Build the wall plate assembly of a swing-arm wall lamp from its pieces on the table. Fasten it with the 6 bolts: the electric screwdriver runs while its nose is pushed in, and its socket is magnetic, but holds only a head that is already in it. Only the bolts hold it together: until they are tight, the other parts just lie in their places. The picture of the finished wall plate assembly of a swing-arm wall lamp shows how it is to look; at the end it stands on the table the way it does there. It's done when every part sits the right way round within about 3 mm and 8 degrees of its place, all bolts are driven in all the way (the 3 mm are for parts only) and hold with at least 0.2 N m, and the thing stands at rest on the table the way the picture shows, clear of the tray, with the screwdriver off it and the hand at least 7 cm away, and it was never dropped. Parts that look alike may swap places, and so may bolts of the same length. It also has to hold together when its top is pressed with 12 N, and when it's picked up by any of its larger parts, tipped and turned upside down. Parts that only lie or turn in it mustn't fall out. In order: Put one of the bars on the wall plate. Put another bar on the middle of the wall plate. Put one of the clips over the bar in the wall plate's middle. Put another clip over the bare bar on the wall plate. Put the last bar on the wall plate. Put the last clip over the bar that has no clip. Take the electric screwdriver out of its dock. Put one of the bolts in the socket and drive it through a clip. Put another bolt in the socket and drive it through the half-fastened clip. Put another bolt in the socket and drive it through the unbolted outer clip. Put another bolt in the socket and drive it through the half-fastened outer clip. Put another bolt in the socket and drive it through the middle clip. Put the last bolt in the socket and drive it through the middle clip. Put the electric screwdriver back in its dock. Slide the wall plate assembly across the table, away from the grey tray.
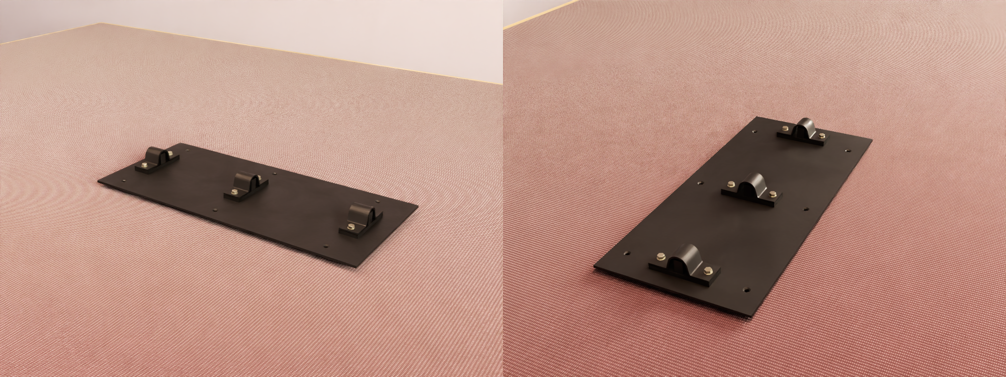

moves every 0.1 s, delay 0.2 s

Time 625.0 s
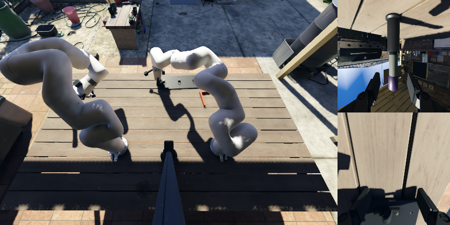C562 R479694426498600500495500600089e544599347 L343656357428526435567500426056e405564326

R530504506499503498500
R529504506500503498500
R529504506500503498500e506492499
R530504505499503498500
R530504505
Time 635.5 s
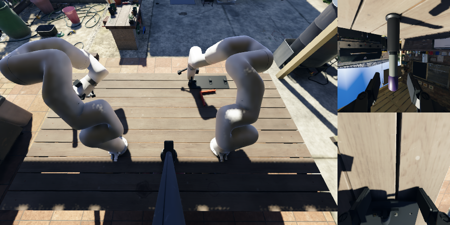C562 R544694429500600500500500600089e569578343 L343656357428526435567500426056e405564326

hold
hold
hold
hold
hold
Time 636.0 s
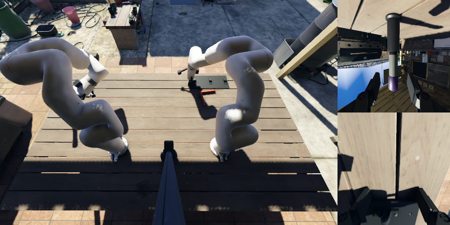C562 R543694429500600500500500600089e569578343 L343656357428526435567500426056e405564326

hold
hold
hold
hold
hold
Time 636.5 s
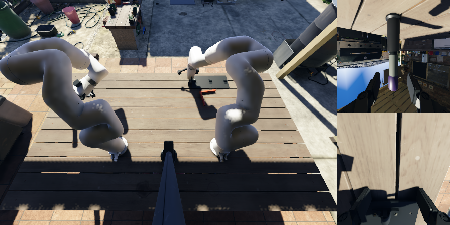C562 R543694429500600500500500600089e569578343 L343656357428526435567500426056e405564326

hold
hold
hold
hold
hold
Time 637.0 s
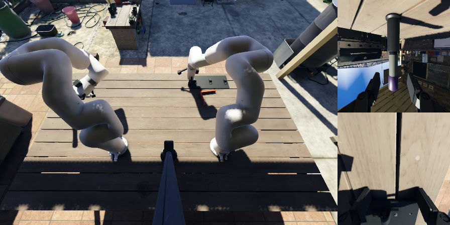C562 R543694429500600500500500600089e569578343 L343656357428526435567500426056e405564326

hold
hold
hold
hold
hold
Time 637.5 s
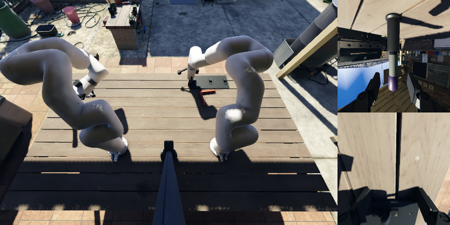C562 R543694429500600500500500600089e569578343 L343656357428526435567500426056e405564326

hold
hold
R500500500
hold
R499501499
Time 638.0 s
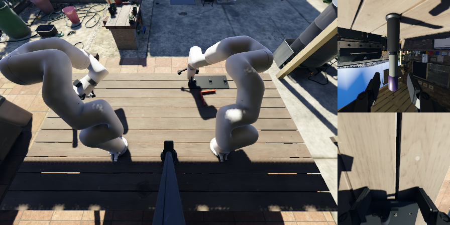C562 R543694429500600500500500600089e569578343 L343656357428526435567500426056e405564326

R498501498500499500500
R497501495
R498499494
R499499494
R501500495
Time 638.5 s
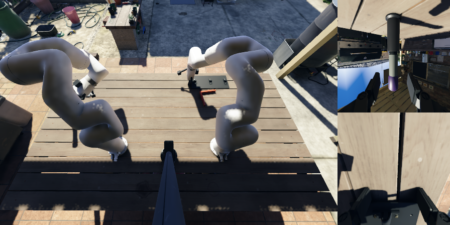C562 R543694428500600500499500600089e569577342 L343656357428526435567500426056e405564326

R502500497
R504500499
R507501502499502500500
R510501504500503500500
R517501507500505500500
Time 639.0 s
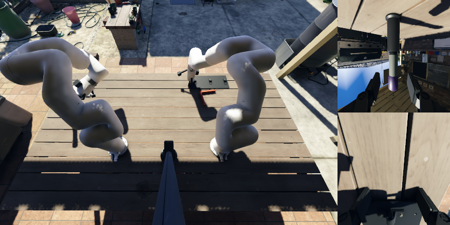C562 R543694426500600500499500600089e570576342 L343656357428526435567500426056e405564326

R523501509500507500500
R528501510500509499500
R529502509500509499500
R527502508500509499500
R528502508499509499500
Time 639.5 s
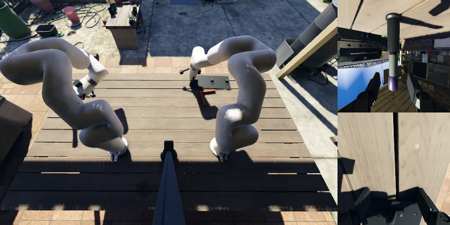C562 R550694430499600500509500600089e572577343 L343656357428526435567500426056e405564326

R529502508499509499500
R529502508500510499500
R529502506500510499500
R528502505499510499500
R530502504499510499500
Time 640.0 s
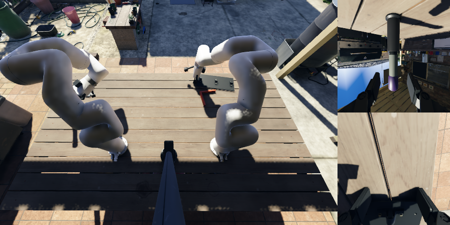C562 R558694434499600501520500598089e574578345 L343656357428526435567500426056e405564326

R530502504499510499500
R530502503499510499500
R529503503499509499500
R530503502500510499500e503502502
R530503501500510499500
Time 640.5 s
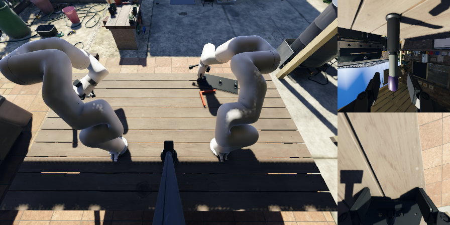C562 R568694437499600500532500595089e577580346 L343656357428526435567500426056e405564326

R529503500499509499500
R527502499499508499500
R523502498499507499500
R518502498
R511502498499504499500
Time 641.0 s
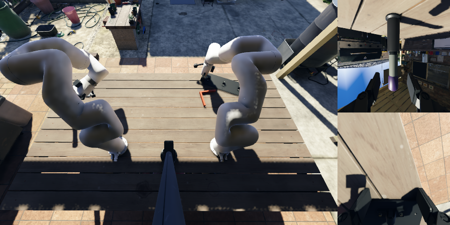C562 R577694438499600501542500591089e579580346 L343656357428526435567500426056e405564326

R509502498
hold
hold
hold
hold
